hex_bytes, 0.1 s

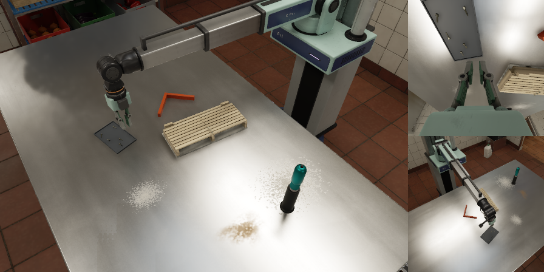R -293 900 857, 8 99 -13, 79 2 61, 13. Base. Camera 987, 0 75 66, 100 0 0

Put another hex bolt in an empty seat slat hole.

8357CE8207C587A69EDC8800800800
